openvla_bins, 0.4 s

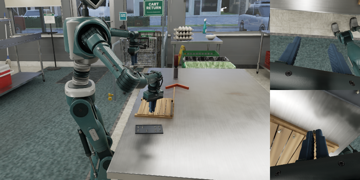R 98 115 1432, -5 90 42, -83 19 -52, 6. L -5 -207 1889, 2 95 31, -31 30 -90, 56. Base. Camera 631, -2 -95 -32

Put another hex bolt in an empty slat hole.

128 118 157 94 103 91 0 128 128 128 128 128 128 130 128 128 128
